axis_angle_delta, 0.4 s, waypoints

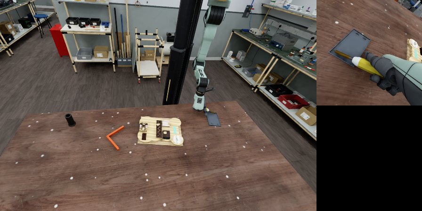R 245 -266 767, -17 40 -90, 41 -80 -43, 0, tips 80 114 95, 28 41 84, 7 39 70, -16 37 60. Base. Camera 407 -1215 1592, -37 64 -68, 82 57 9

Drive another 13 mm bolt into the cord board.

position: 0.1 0.2 0.2; rotation: -0.89 0.39 0.22 0.2; thumb: -0.2 0.0 0.1; index: 0.0 0.0 -0.3; middle: 0.0 0.4 -0.1; ring: 0.0 0.5 -0.2
base: 0.0 0.0 0.0
